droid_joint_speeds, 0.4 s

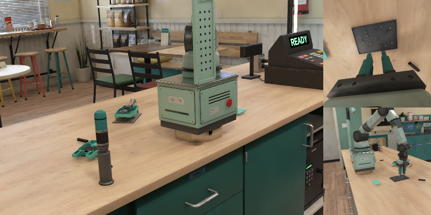R joints 58 51 4 109 1 27 28, 260 -367 70, -2 15 -99, 99 10 0, 27. Camera -1038 1251 552, 68 -69 -26, -72 -69 -5

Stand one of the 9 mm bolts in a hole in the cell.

[0.04, 0.14, -0.02, -0.11, -0.01, -0.03, -0.01, 0.71]
